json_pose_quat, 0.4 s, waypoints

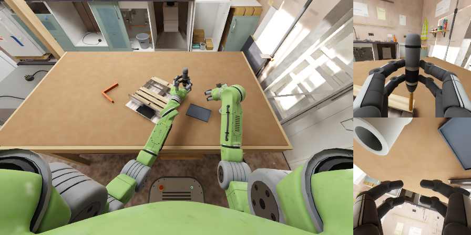R 631 -233 870, 74 0 -67, -26 92 -29, 30, tips 18 -23 131, 18 23 131, -18 23 131, -18 -23 131. L 678 -49 920, 94 -34 3, -34 -94 2, 23, tips 18 20 145, 18 -20 146, -18 -20 146, -18 20 145. Base. Head 0 58. Camera 100 -1 1419, 53 0 -85, 0 -100 0
{"right": {"position": [0.631, -0.233, 0.870], "rotation": [0.398, -0.183, 0.895, -0.081], "gripper": 0.030, "thumb": [0.018, -0.023, 0.131], "index": [0.018, 0.023, 0.131], "middle": [-0.018, 0.023, 0.131], "ring": [-0.018, -0.023, 0.131]}, "left": {"position": [0.678, -0.049, 0.920], "rotation": [0.131, 0.687, -0.116, 0.705], "gripper": 0.023, "thumb": [0.018, 0.020, 0.145], "index": [0.018, -0.020, 0.146], "middle": [-0.018, -0.020, 0.146], "ring": [-0.018, 0.020, 0.145]}, "base": [0.000, 0.000, 0.000], "head": [0.000, 1.011]}

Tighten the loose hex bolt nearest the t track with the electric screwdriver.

{"right": {"position": [0.631, -0.232, 0.870], "rotation": [0.398, -0.183, 0.896, -0.081]}, "left": {"position": [0.678, -0.048, 0.912], "rotation": [0.128, 0.691, -0.118, 0.701], "gripper": 0.009, "thumb": [0.019, -0.010, 0.130], "index": [0.017, 0.025, 0.117], "middle": [-0.019, 0.024, 0.119], "ring": [-0.019, -0.021, 0.121]}, "base": [0.000, 0.000, -0.001]}
